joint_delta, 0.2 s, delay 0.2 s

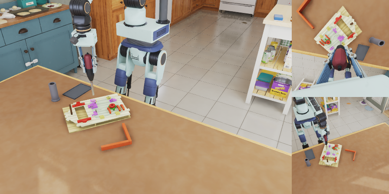R joints -6 40 8 87 -5 54 -14, 571 110 237, -2 1 -100, 48 -88 -2, 34. Torso joints 429. Base. Camera 1338 923 773, -71 -46 -54, -54 84 0

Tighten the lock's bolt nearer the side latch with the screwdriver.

R485574492381502544525466 B500500500
